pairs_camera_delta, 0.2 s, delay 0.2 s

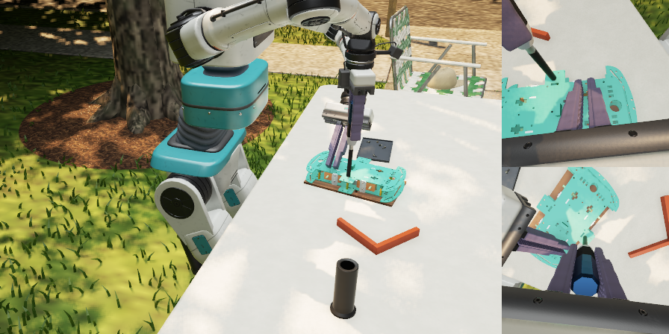R 254 -85 1181, 2 89 46, 1 46 -89, 28. L 219 -10 1280, -33 92 -21, -88 -21 43, 8. Base. Camera 658, -1 -88 -47

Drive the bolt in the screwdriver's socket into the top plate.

R: position x=-1 y=+4 z=+2 rotation rx=+0.1 ry=+0.0 rz=+0.0 grip=-10 | L: position x=+0 y=+3 z=+1 rotation rx=+0.2 ry=+0.0 rz=+0.0 grip=+1 | base forward=+0 left=+0 turn_left=+0.0
